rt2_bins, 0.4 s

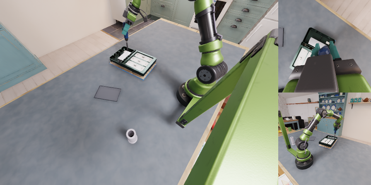R 581 -20 198, 36 36 -86, 72 -69 2, 34. Camera 27 448 533, 36 -41 -84, -75 -67 0

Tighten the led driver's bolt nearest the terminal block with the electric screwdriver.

0 130 128 126 128 128 128 255
